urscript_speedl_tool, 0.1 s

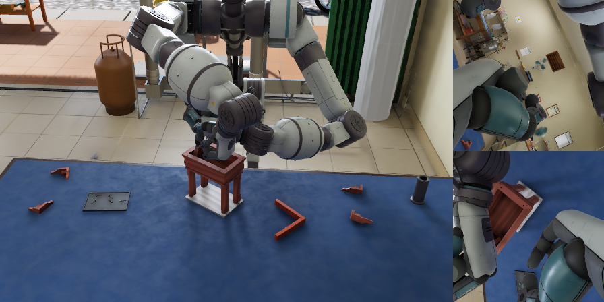R -80 715 1144, -74 28 60, 33 94 -3, 2, tips 24 42 133, 27 75 135, 9 54 93. L -123 687 1310, -67 -29 68, 71 4 71, 0, tips 47 -77 127, 30 -52 81, 7 -50 80. Base. Camera 1803, 0 55 83, 100 0 0

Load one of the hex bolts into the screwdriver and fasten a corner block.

speedl(in_tool([0.000, 0.000, 0.000, 0.00, 0.00, 0.00]), a=5) # right
rq_move(250) # right
set_thumb([0.000, 0.000, 0.000]) # right
set_index([0.000, 0.000, 0.000]) # right
set_middle([0.000, 0.000, 0.000]) # right
speedl(in_tool([0.000, 0.000, 0.000, 0.00, 0.00, 0.00]), a=5) # left
rq_move(255) # left
set_thumb([0.000, 0.000, 0.000]) # left
set_index([0.000, 0.000, 0.000]) # left
set_middle([0.000, 0.000, 0.000]) # left
set_base([0.000, 0.000, 0.00])
